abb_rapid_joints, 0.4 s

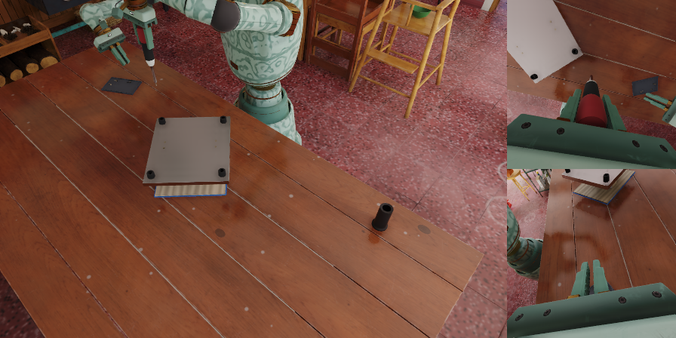R joints 80 38 -61 72 -101 105 -107, 570 -165 156, -19 68 -71, 97 24 -2, 8. L joints 125 19 -89 74 -119 131 24, 550 100 351, 0 -1 -100, 25 -97 1, 37. Torso joints 242. Base. Camera 896 1224 972, -38 -56 -74, -82 57 -1
T_ROB_R: MoveAbsJ [80.0,38.3,-61.3,71.8,-100.7,105.3,-107.2], vmax, fine, tool0;
T_ROB_R: g_MoveTo 8.4;
T_ROB_L: MoveAbsJ [125.1,19.5,-88.7,73.7,-118.8,131.0,23.8], vmax, fine, tool0;
T_ROB_L: g_MoveTo 37.4;
Set_torso [242.4];
Set_base [0.0,0.0,0.0];

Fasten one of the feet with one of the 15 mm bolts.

T_ROB_R: MoveAbsJ [91.5,36.4,-79.2,65.4,-122.0,107.1,-107.6], vmax, fine, tool0;
T_ROB_R: g_MoveTo 14.4;
T_ROB_L: MoveAbsJ [122.0,28.1,-92.3,74.0,-119.8,126.6,16.9], vmax, fine, tool0;
T_ROB_L: g_MoveTo 0.0;
Set_base [-0.1,-0.2,0.0];
